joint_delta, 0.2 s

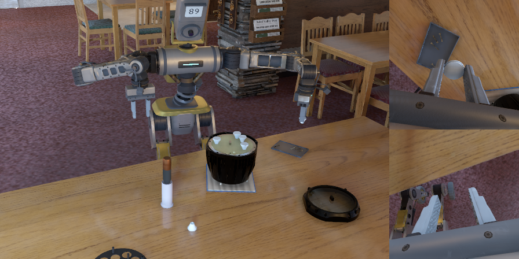R joints 90 64 -70 118 99 -107 50, 370 -270 242, 0 0 -100, 9 -100 0, 46. L joints 85 73 -76 92 88 -100 73, 433 427 192, 0 1 -100, 81 -59 0, 31. Torso joints 364. Base. Camera 2046 -490 991, -87 23 -44, 25 97 2

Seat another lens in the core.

R494503497504495507499500 L516441506516511479531490 T505 B500500500
